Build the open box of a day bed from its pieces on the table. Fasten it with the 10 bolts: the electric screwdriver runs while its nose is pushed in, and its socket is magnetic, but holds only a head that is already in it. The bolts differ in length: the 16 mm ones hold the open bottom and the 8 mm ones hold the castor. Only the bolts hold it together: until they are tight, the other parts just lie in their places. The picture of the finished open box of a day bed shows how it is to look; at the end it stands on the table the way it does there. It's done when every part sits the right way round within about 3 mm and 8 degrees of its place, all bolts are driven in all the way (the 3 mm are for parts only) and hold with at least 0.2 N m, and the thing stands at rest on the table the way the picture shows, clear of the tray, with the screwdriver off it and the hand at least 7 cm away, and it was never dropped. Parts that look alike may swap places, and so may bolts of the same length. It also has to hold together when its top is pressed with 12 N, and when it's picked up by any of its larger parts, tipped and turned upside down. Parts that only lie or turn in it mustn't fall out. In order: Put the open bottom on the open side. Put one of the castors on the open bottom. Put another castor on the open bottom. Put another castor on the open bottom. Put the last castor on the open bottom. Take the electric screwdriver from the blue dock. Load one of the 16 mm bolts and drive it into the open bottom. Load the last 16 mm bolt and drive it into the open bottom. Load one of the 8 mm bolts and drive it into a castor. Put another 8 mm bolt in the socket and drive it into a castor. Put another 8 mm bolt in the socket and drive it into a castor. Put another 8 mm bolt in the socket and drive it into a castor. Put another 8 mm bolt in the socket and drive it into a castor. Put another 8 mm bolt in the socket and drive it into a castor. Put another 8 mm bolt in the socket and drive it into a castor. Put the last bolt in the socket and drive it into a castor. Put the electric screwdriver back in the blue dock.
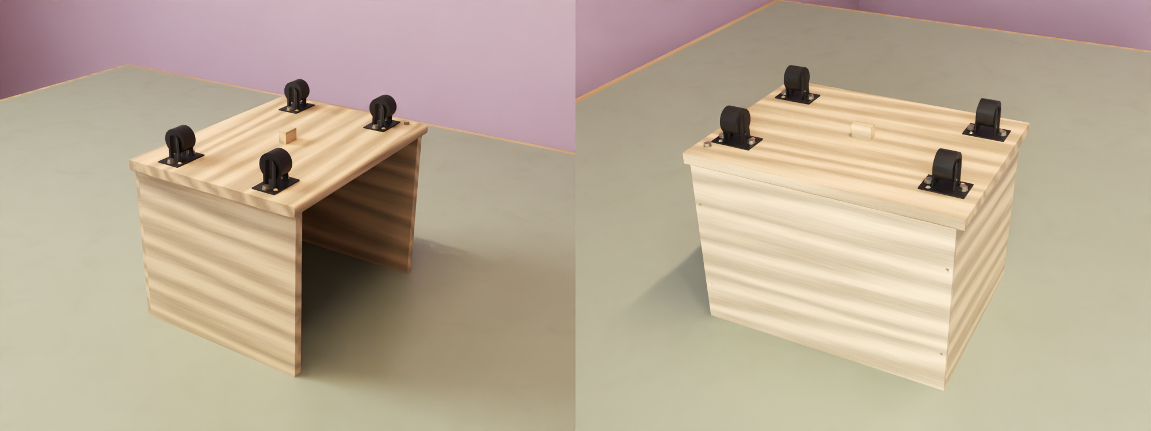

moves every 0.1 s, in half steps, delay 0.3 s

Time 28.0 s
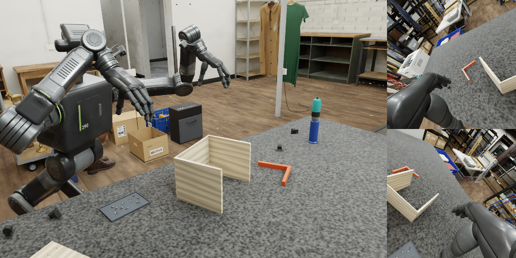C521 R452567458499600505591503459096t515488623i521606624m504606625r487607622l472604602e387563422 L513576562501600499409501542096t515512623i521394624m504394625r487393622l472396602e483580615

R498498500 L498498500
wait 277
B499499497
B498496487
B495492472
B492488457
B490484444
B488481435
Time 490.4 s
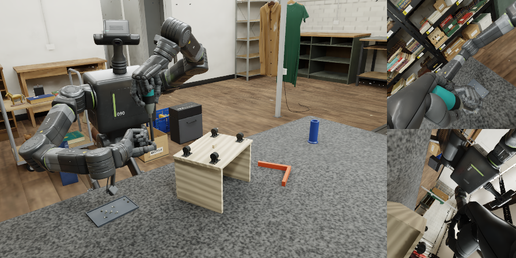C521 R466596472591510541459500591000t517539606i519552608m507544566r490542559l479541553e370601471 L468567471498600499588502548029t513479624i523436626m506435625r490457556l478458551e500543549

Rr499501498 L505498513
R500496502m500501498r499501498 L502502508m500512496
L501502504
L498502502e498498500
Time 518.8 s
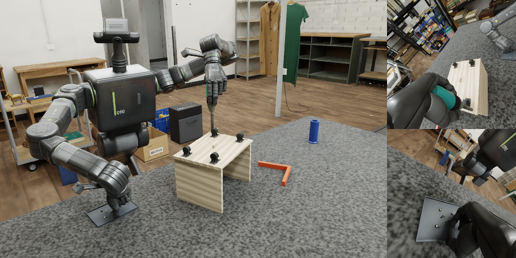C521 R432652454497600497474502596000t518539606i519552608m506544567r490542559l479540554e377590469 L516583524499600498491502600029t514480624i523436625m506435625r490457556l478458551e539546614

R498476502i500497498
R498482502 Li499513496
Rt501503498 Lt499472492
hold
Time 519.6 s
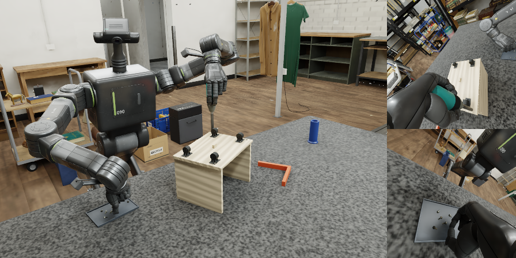C521 R432649454497600497474502596000t518539606i519552608m506544567r490542559l479540554e376588469 L516583524499600498491502600029t514480624i525436625m507435625r490457556l478458551e539546614

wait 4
L499502504t501472492
L499496506
L500490508i497513496
L500486508
L499488506
R498496502 Lt501473492
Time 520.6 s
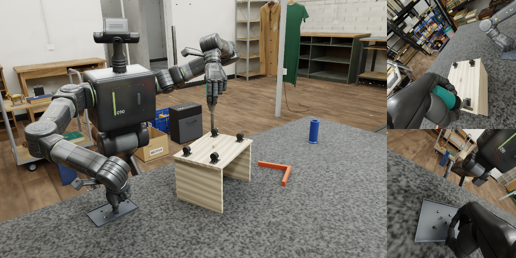C521 R432649454497600497474502596000t518539606i519552608m506544567r490542559l479540554e376588469 L516582524499600498491502600029t514479624i525436625m507435625r490457556l478458551e539546614

L497488505
hold
Rt500503499
hold
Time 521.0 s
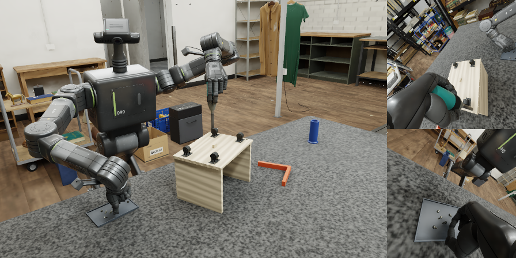C521 R432649454497600497474502596000t518539606i519552608m506544567r490542559l479540554e376588469 L516582524499600498491502600029t514479624i524436626m507434625r490457556l478458551e539546615

hold
hold
hold
hold
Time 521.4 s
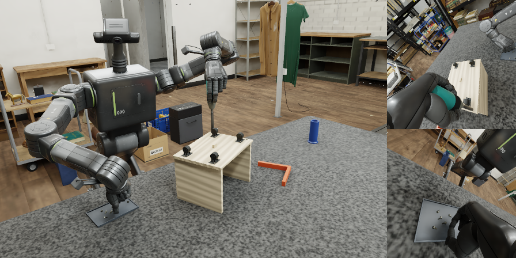C521 R432649454497600497474502596000t518539606i519552608m506544567r490542559l479540554e376588469 L516581525499600498491502600029t514479624i524436626m507434625r490457556l478458551e538546615

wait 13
Lt502473492
hold
hold
hold
hold
hold
hold
Li498514495
hold
hold
hold
hold
hold
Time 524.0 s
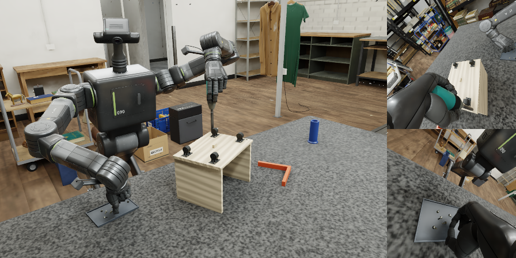C521 R432649454497600497474502596000t518539606i519552608m506544567r490542559l479540554e376588469 L516581525499600498491502600029t514479624i524436626m507434625r490457556l478458551e538546615

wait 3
R500490502500500498500 L498484500
R505478505501502494500 L496462501
R514456509504502483500 L486444493500508500500e488474482
R526436517509502467500 L468438478500520500500
R536426523514502452500 L447444455500534500500
R542424530517504441500 L428452434500546498500
